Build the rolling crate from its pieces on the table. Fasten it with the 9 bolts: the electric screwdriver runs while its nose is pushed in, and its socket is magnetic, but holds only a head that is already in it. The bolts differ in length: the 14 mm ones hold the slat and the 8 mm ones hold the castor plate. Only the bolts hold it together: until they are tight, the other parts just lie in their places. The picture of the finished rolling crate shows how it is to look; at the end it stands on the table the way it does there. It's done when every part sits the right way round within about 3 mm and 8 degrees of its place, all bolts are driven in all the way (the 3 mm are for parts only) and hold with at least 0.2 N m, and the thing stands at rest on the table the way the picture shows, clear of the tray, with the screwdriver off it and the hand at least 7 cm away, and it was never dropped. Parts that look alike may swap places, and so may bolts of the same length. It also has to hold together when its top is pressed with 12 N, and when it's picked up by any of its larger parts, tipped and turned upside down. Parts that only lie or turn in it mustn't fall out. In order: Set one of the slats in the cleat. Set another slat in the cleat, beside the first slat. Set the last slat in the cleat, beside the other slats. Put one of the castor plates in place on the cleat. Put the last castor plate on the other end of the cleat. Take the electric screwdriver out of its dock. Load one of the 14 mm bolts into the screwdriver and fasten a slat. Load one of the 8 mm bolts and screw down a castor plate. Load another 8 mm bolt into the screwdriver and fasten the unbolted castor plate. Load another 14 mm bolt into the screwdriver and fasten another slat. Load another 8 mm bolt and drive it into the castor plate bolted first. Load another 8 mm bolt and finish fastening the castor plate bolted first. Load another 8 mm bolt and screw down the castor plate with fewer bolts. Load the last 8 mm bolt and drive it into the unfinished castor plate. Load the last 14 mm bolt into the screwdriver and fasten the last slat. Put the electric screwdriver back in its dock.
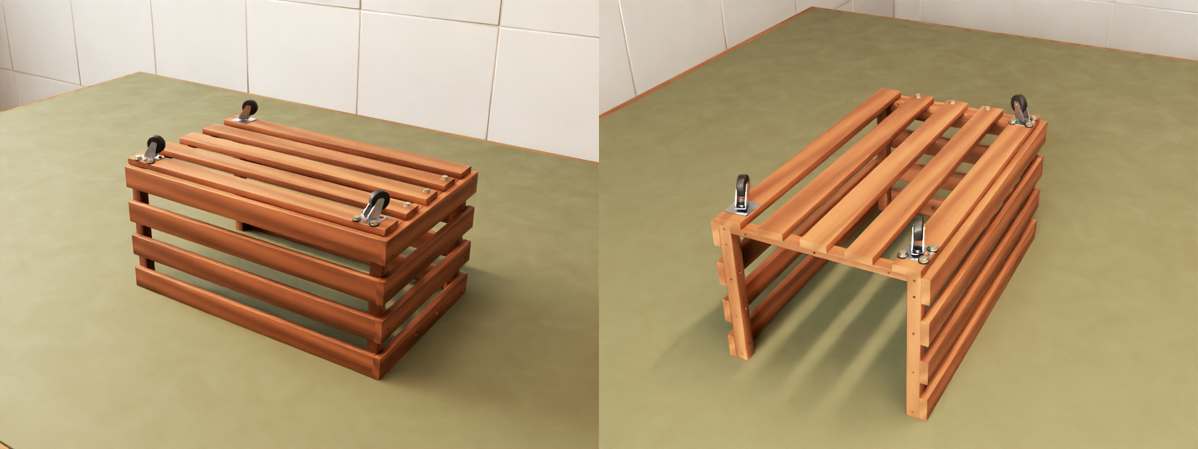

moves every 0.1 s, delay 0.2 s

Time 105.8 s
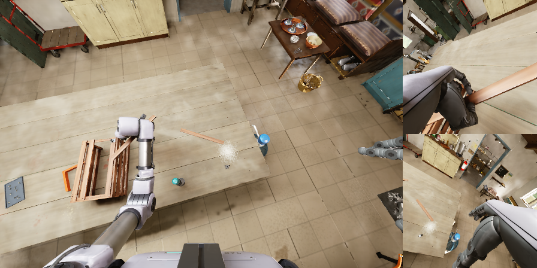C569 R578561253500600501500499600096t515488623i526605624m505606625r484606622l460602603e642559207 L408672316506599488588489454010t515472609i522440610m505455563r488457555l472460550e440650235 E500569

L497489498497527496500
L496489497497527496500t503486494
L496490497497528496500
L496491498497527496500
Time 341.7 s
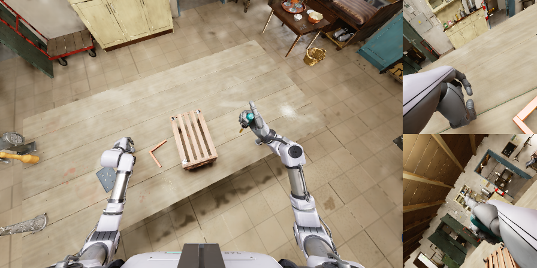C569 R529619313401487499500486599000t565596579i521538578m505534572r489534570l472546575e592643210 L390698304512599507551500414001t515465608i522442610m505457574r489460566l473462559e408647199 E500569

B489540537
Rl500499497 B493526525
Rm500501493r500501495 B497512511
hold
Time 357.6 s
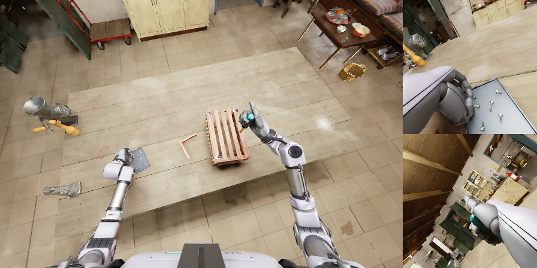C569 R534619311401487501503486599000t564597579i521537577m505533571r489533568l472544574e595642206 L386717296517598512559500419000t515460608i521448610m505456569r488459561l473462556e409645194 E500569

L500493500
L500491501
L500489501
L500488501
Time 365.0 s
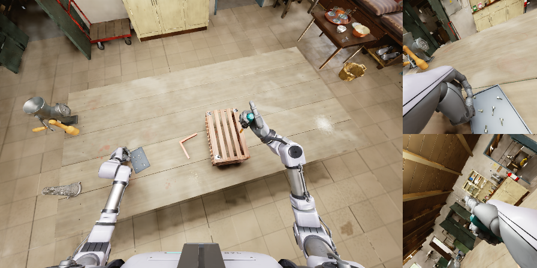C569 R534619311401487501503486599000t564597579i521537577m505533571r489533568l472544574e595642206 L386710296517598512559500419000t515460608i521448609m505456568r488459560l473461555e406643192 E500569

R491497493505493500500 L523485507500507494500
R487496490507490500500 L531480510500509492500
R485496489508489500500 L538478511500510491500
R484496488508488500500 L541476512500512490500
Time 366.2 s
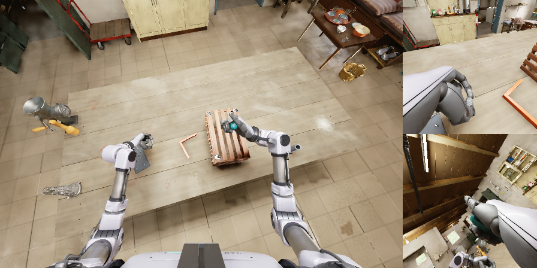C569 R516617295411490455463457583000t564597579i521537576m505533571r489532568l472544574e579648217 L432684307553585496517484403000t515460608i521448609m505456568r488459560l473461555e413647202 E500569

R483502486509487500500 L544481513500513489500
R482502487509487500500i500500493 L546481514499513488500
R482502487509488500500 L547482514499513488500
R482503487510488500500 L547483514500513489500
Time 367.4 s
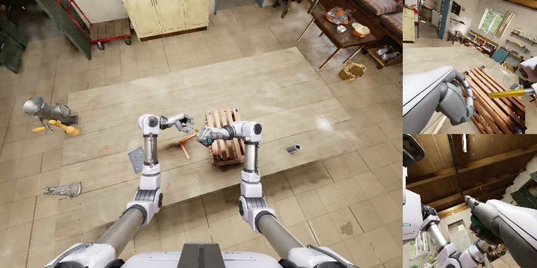C569 R498621279440505420437435543000t565597579i521536576m505533570r489532567l472544574e549649229 L488661319574554460459489410000t515460608i521448609m505456568r488459560l473461555e447647236 E500569

L502495496
R500499500502500500500 L501497498
hold
Lt500498500
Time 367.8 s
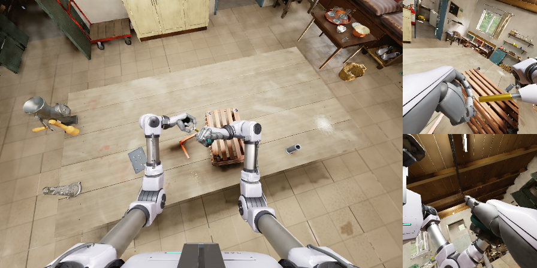C569 R498621279440506420437435543000t565597579i521536576m505533570r489532567l472544574e549649229 L490658318574554460458490410000t515460608i521448609m505456568r488459560l473461555e450647236 E500569

hold
hold
hold
hold
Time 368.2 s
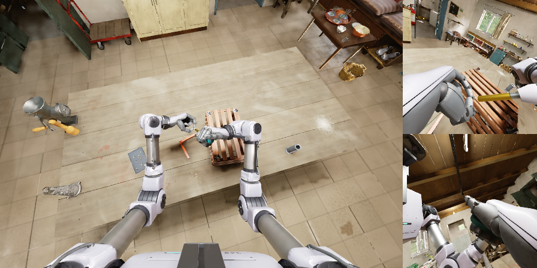C569 R498621279440506420437435542000t565597579i521536576m505533570r489532567l472544574e549649229 L491658317574554459458490410000t515460608i521448609m505456568r488459560l473461555e450647236 E500569

hold
hold
hold
hold
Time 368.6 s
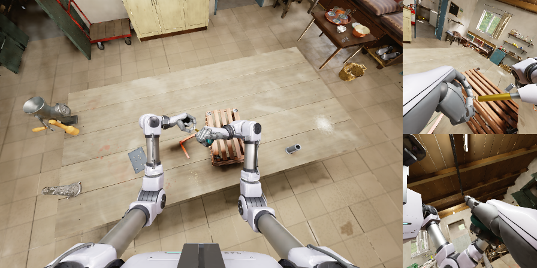C569 R498621279440506420437435542000t565597579i521536576m505533570r489532567l472544574e549649229 L491658317574554459458490410000t515460608i521448609m505456568r488459560l473461555e450647236 E500569

hold
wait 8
L500500500499500500500
L501501499498500499500
L502502498498501498500
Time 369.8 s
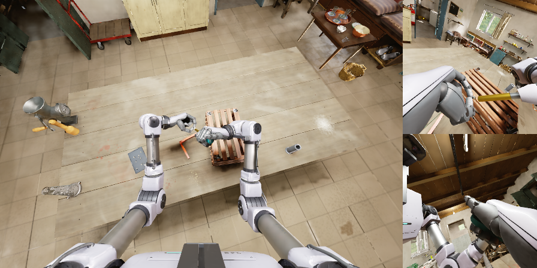C569 R498621279440506420437435542000t565597579i521536576m505533570r489532567l472544574e549649229 L491658317574554459458490410000t515460608i521448609m505456568r488459560l473461555e450647236 E500569

L502502498498501498500
hold
L500500500500500499500
L500500500
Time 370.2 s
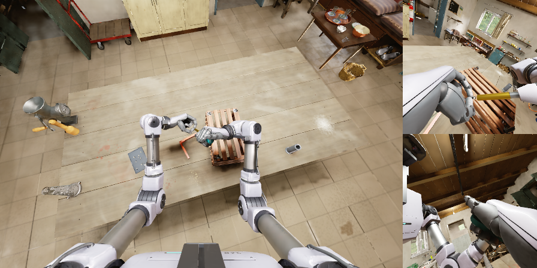C569 R498621279440506420437435542000t565597579i521536576m505533570r489532567l472544574e549649229 L491658317575551457457488411000t515460608i521448609m505456568r488459560l473461555e450647236 E500569

Lt501498499
hold
hold
hold
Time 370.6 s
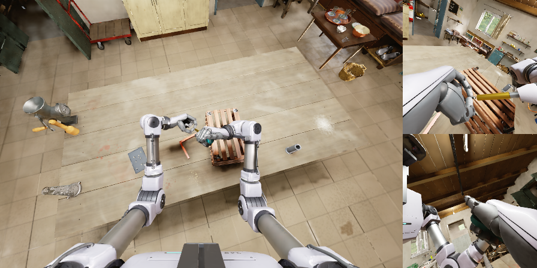C569 R498621279440506420437435542000t565597579i521536576m505533570r489532567l472544574e549649229 L491658317575550457457488411000t515460608i521448609m505456568r488459560l473461555e449647236 E500569

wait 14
L500499499
hold
L500499499
L501498499
L501498499
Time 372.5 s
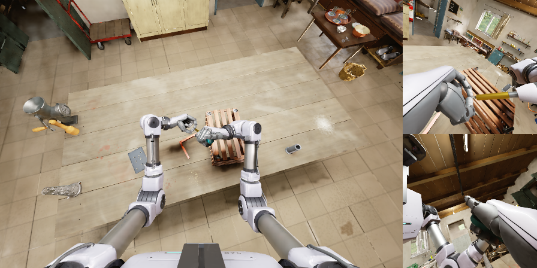C569 R498621279440506420437435542000t565597579i521536576m505533570r489532567l472544574e549649229 L491658316575550457457488411000t515460608i521448609m505456568r488459560l473461555e449647235 E500569

hold
L500499500
L501498500
L501498500
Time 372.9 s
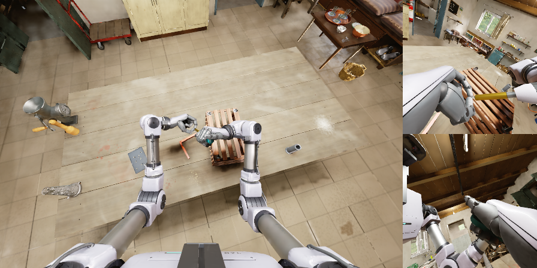C569 R498621279440506420437435542000t565597579i521536576m505533570r489532567l472544574e549649229 L491657316575550457457488411000t515460608i521448609m505456568r488459560l473461555e450647235 E500569

L501498500
L501498500
R499499500499502502500 L501498499501498498500
R498498501498506504500 L500499499502494496500
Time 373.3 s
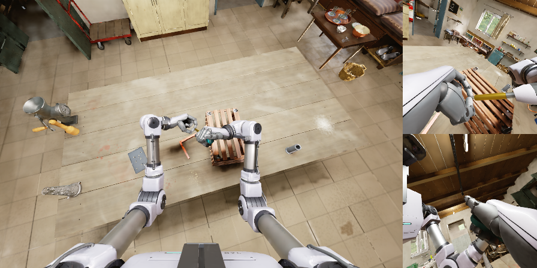C569 R498621279440507420437435542000t565597579i521536576m505533570r489532567l472544574e549649229 L492657316575550457457488411000t515460608i521448609m505456568r488459560l473461555e450647235 E500569

R497499501497508506500l500500497 L499500498503492495500
R498498502497508506500 L500500499503492494500
R498498502496508506500 L500499500503491494500
R498498502496508506500 L500500499504491494500
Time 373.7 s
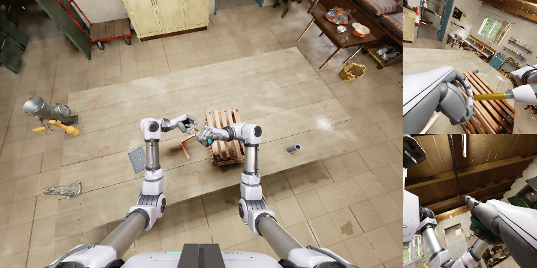C569 R497620280434501425444433548000t565597579i521536576m505533570r489532567l472544574e549650226 L492656316580548464463492407000t515459608i521448610m505456568r488459560l473461555e450648231 E500569

R498498502497508506500 L499500498504491494500
R498498502497509506500 L499501499503491494500
R498498502497509506500 L500501499503491493500
R498497502497509506500 L500501498504492493500
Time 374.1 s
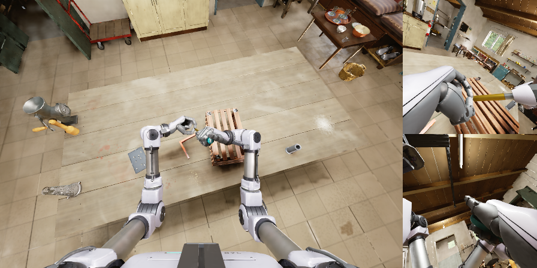C569 R496619281426491434456431558000t565597579i521536576m505533570r489532567l472544574e549651220 L492656316588542477475500403000t515459608i521448609m505456568r488459560l473461555e449650223 E500569

R498497502497509506500 L499500499504492494500
R498497502497509506500 L499500500503491494500
R499498502497508506500 L500501499503491494500
R499498502497508505500 L500501499504491494500
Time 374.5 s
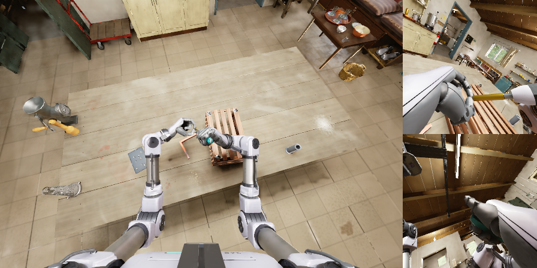C569 R495618282419481445472431566000t565597579i521536576m505533570r489532567l472544574e547652214 L492656316594534490487507401000t515459608i521448609m505456568r488459560l473461555e450652216 E500569

R499498501498506504500 L500500499503494496500
R500499500499503502500 L501500499501497498500
hold
hold
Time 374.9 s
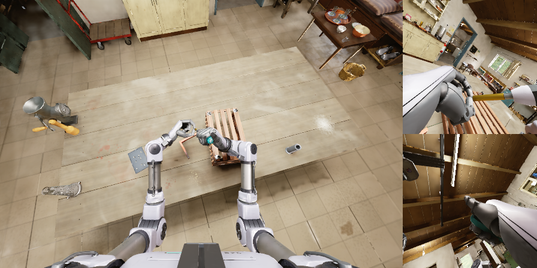C569 R494617283415472455485432571000t565597579i521536575m505533570r489532567l472544574e545652208 L492656316596527503500512401000t515459608i521448609m505456568r488459560l473461555e451652209 E500569

hold
L499501501
L499502502
L498503503
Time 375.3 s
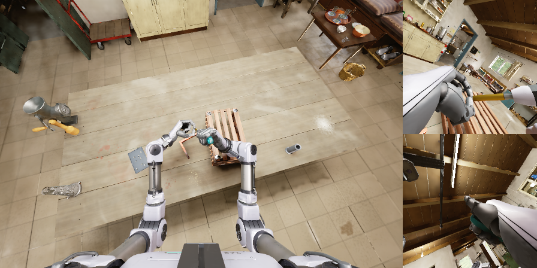C569 R495616283415471456485432572000t565597579i521536575m505533570r489532567l472544574e545652208 L493656316597526504500512401000t515459608i521448609m505456568r488459560l473461555e452652209 E500569

L497505504
L497507505
L498505504
L499502502
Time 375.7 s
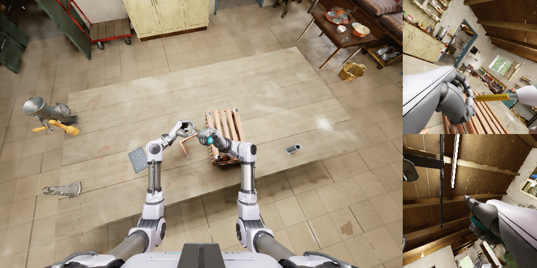C569 R495617283415471455485432572000t565597579i521536575m505533570r489532567l472544574e545652208 L492658317596526504500512401000t515460608i521449609m505456568r488459560l473461555e451652210 E500569

hold
hold
hold
hold
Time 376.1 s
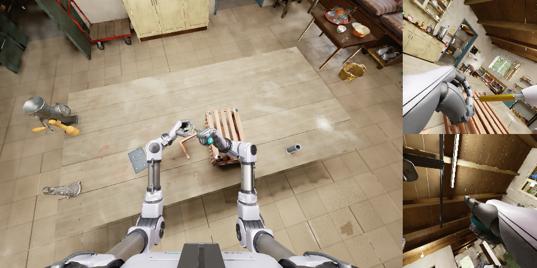C569 R495616283415471456485432572000t565597579i521536575m505533570r489532567l472543574e545652208 L491659318596526504500512401000t516459608i521450608m505456568r488459560l473461555e449652211 E500569

hold
hold
hold
hold
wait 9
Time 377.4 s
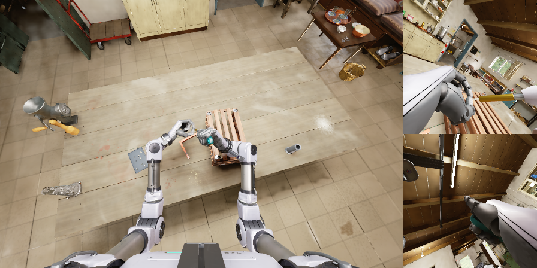C569 R495616283415471456485432572000t565597579i521536575m505533570r489532567l472543574e545652208 L491659318596526504500512401000t516459608i521450608m505456568r488459560l473461555e449652211 E500569

hold
hold
hold
hold
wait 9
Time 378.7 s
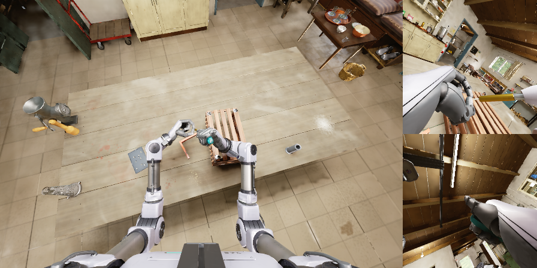C569 R495616283415471456485432572000t565597579i521536575m505533570r489532567l472543574e545652208 L491659318596526504500512401000t516459608i521450608m505456568r488459560l473461555e449652211 E500569

hold
hold
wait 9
R500498500 L498501501t500500499i500499500m500500501r500500501
R501497499500500499500 L496502502501500500500t500504500i500495501m500500504r500501503l500501503
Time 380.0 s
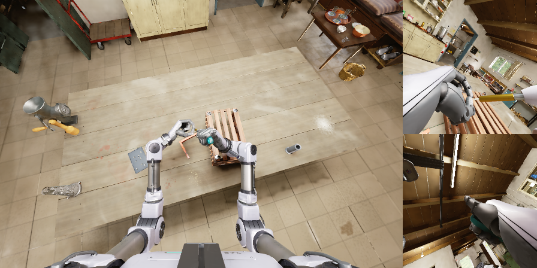C569 R495616283415471456485432572000t565597579i521536575m505533570r489532567l472543574e545652208 L491659318596526504500512401000t516459608i521450608m505456568r488459560l473461555e449652211 E500569

R505496498499499498500 L496499503504501501500t500506501i501493501m500500506r500501505l500501504
R510495496497497496500 L498495504507503503500t500506501i501493501l500501504
R520495495494493493500 L503488503513505505500r500500503
R529497493490490490500 L508482502518507507500
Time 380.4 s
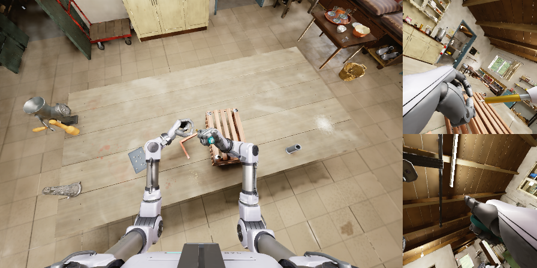C569 R496615283415472455483434573000t565597579i521536575m505533570r489532567l472543574e546652207 L490659319596527503499516401000t516463608i522444609m505457573r489460564l473462558e448652211 E500569

R537500493487487487500 L513477501522508509500
R540503493485485485500 L515474500524508509500
R543505493485484484500 L515472500525509510500
R542508492485485484500 L514474500524509510500
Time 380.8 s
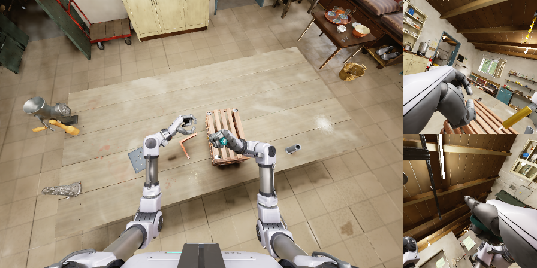C569 R509615279419477446461452579000t565597579i521536575m505533570r489532567l472543574e564652207 L493651319593537503486542411001t516465608i522441610m505456574r489460566l473462559e447652216 E500569

R539512492485486485500 L513476500523509509500
R534515492487487488500 L513481500520508507500
R525516495491490491500 L509486500515506506500
R516516498495493494500 L506491500509504504500
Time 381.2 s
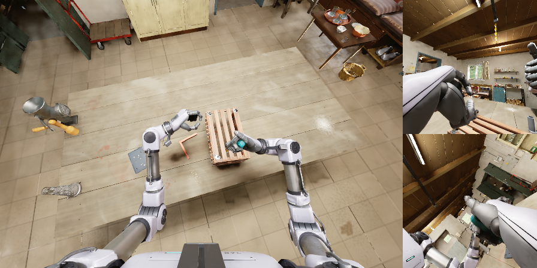C569 R527620275427480435437482576000t565597579i521536575m505533570r489532567l472544574e591644209 L499641319588548506468567433001t516465608i522441610m505456574r489460566l473462559e451651222 E500569

R507513499 L503495500504502502500
R502509500
R500506500
R499503500
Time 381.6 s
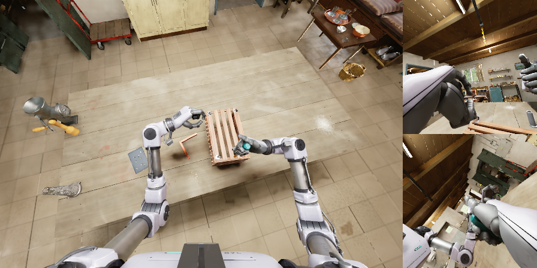C569 R533626274431480430430492571000t565597579i521536575m505532570r489532567l472544574e597641210 L502637319585552508461573443001t516465608i522441610m505456574r489460566l473462559e453650225 E500569

R499501500 L500500500
hold
hold
hold
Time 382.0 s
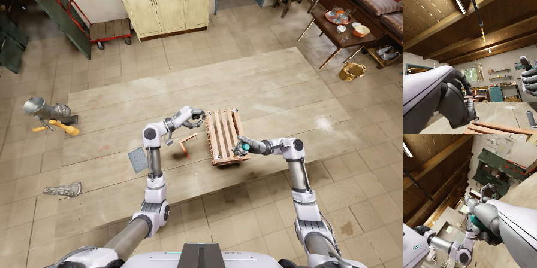C569 R533627274431480430430491571000t565597579i521536575m505532570r489532567l472544574e596641210 L502637319585551508461573443001t516465608i522441610m505456574r489460566l473462559e453650225 E500569

hold
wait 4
R500500500500500499500
hold
hold
